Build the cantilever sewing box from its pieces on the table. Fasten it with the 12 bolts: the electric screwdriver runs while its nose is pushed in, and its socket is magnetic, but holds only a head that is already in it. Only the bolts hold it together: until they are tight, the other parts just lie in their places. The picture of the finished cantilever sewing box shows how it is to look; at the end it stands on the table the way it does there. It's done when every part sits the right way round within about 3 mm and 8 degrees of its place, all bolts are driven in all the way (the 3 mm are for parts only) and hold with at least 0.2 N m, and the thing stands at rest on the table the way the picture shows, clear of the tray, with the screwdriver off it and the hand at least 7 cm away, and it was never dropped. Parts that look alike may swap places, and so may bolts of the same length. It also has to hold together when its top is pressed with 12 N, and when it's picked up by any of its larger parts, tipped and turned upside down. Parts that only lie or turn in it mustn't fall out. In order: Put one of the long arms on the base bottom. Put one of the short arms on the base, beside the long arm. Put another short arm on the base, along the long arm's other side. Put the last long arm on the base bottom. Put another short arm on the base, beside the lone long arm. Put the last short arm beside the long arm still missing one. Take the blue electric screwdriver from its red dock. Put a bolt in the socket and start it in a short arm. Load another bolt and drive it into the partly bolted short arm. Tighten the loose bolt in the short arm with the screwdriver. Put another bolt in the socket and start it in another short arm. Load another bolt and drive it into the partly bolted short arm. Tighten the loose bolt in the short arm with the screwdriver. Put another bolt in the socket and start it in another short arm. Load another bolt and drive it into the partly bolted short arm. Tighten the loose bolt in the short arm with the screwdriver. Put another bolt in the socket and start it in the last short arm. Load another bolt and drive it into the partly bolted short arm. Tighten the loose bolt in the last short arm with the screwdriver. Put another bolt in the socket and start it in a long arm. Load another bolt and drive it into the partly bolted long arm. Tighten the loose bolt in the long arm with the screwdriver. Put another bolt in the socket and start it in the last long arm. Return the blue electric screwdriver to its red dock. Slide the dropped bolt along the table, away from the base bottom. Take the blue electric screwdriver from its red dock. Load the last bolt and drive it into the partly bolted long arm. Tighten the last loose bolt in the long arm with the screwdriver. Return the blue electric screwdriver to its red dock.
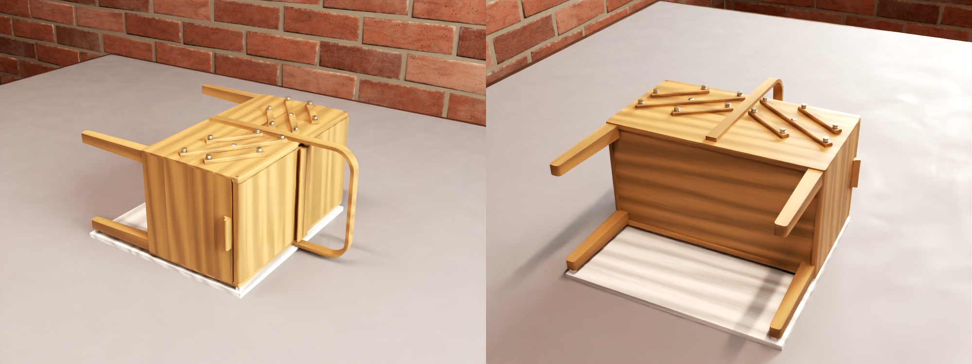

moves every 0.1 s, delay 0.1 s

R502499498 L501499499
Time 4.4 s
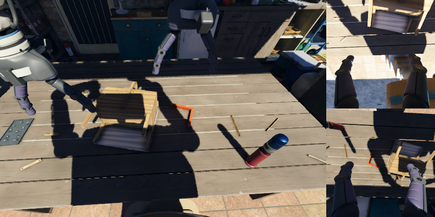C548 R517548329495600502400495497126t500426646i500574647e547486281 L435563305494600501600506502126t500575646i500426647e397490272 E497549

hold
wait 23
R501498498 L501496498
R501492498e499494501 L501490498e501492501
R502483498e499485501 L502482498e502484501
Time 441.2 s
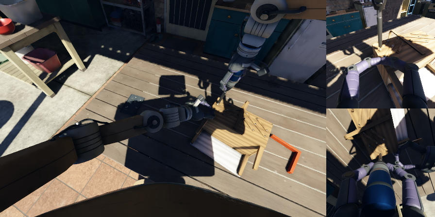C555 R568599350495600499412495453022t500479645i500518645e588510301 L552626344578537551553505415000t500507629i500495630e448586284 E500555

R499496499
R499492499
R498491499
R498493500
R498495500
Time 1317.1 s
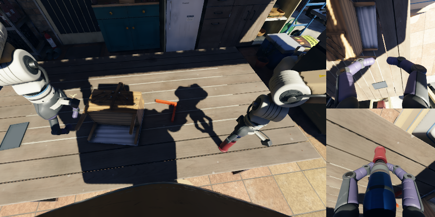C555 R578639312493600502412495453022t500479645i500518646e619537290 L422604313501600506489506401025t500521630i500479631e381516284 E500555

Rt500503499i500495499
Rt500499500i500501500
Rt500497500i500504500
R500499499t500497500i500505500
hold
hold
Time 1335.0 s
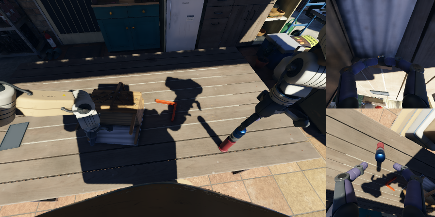C555 R578605311493600502412495453061t500461646i500539647e622514283 L412665328471594518500518402015t500517629i500485630e402561296 E500555

hold
hold
hold
L499499498
L499501498
L500502498
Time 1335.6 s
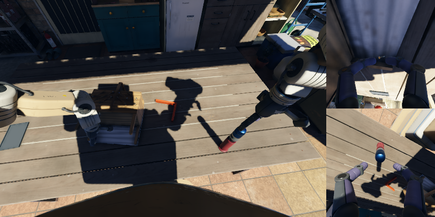C555 R578605311493600502412495453061t500461646i500539647e622514283 L412665328470594517500518402020t500519630i500483630e402561296 E500555

L500502498
L500502499
L500502499
L500501499
L500498499
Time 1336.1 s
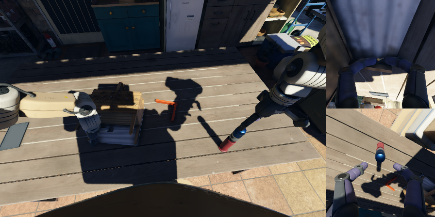C555 R578605311493600502412495453061t500461646i500539647e622514283 L412667328470594517500518402019t500518630i500483630e403562296 E500555

hold
hold
L499499499
hold
hold
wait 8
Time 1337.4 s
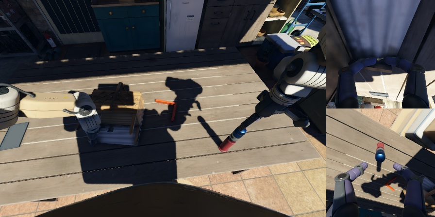C555 R578605311493600502412495453061t500461646i500539647e622514283 L412667328470594517500518402019t500518630i500483630e403562296 E500555

hold
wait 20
Lt500498499i500502499
Lt500496499i500504499
hold
Li500503499
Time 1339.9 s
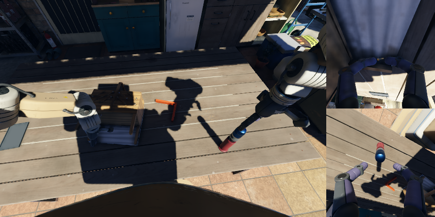C555 R578605311493600502412495453061t500461646i500539647e622514283 L412667328470594517500518402016t500517629i500484630e403562296 E500555

Lt500498500i500502499
Li500502499
hold
Lt500499500i500502500
Lt500499500
Lt500498499i500502500
hold
Lt500498500i500502500
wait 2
Lt500499500i500501500
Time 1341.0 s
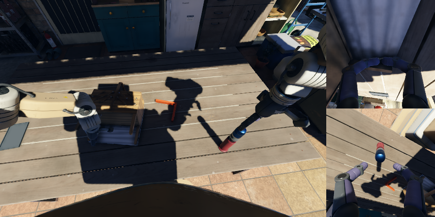C555 R578605311493600502412495453061t500461646i500539647e622514283 L412667328470594517500518402003t500510629i500491629e403562296 E500555

Lt500499500i500502500
Lt500498500
hold
Lt500498500i500501500
Li500502500
hold
Lt500499500
Lt500498500
Li500502500
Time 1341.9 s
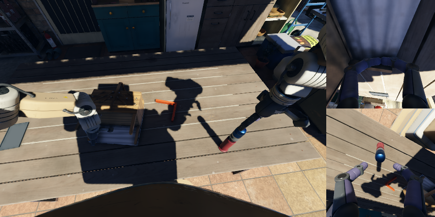C555 R578605311493600502412495453061t500461646i500539647e622514283 L412667328470594517500518402000t500508629i500494629e403562296 E500555

hold
Lt500499499
Lt500498499i500502499
hold
hold
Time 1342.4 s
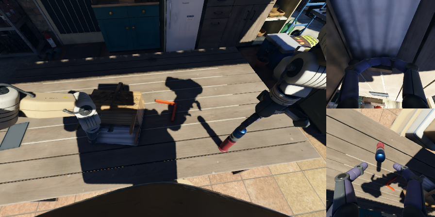C555 R578605311493600502412495453061t500461646i500539647e622514283 L412667328470594517500518402000t500506629i500495629e403562296 E500555

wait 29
L500498499
L501497499
L503496498500501500500
L505496497500502500500
L506496496500504500500
L507497496500505500500
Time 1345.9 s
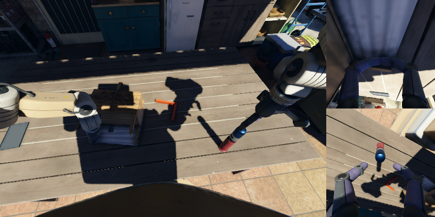C555 R578605311493600502412495453061t500461646i500539647e622514283 L413666327471594518499518402000t500506629i500495629e403562296 E500555

L507498496500506500500
L508498496500506500500
L508498496500506500500
L508498496500506500500
L507498496500505500500
